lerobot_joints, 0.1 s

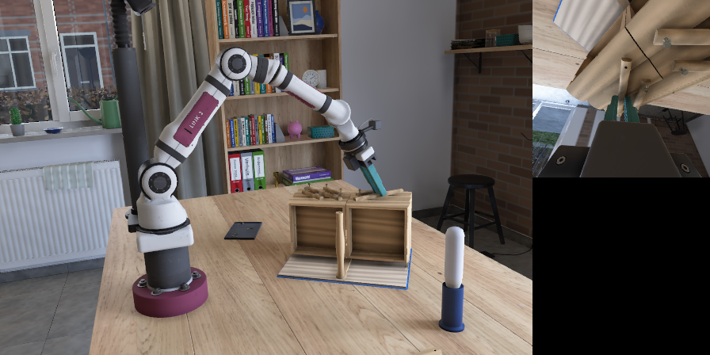R joints -3 33 91 -1 31 161, 558 38 185, 49 7 -87, -15 99 0, 11. Camera -18 -1036 523, 24 94 -23, 96 -26 -6
{"j1.pos": -2.7, "j2.pos": 32.9, "j3.pos": 90.8, "j4.pos": -1.5, "j5.pos": 30.8, "j6.pos": 161.3, "grip.pos": 14}

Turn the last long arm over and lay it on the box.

{"j1.pos": -2.6, "j2.pos": 33.1, "j3.pos": 90.9, "j4.pos": -1.3, "j5.pos": 30.4, "j6.pos": 161.3, "grip.pos": 33}
